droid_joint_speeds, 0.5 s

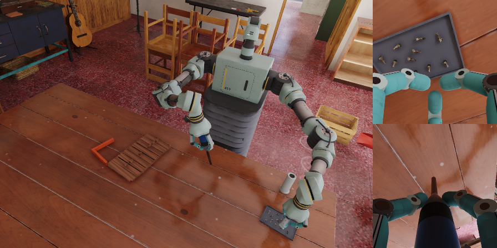R joints 79 13 -57 82 -139 130 75, 524 5 225, -10 34 -94, -56 76 33, 23, tips 0 -19 146, 17 9 146, -18 9 146. L joints 79 44 -82 53 -128 102 69, 604 431 56, 0 0 -100, -2 100 0, 14, tips 0 15 133, 13 -8 132, -13 -7 133. Torso joints 310. Base. Camera 1293 218 997, -71 -29 -64, -44 90 8

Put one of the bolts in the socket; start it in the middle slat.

[0.00, 0.01, 0.00, 0.00, 0.00, 0.00, -0.01, 0.94, 0.000, 0.000, 0.000, 0.000, 0.000, 0.000, 0.000, 0.000, 0.000, 0.00, 0.00, 0.00, 0.01, -0.01, 0.01, 0.01, 0.90, 0.000, 0.000, 0.000, 0.000, 0.000, 0.000, 0.000, 0.000, 0.000, 0.000, -0.001, -0.010, -0.033]
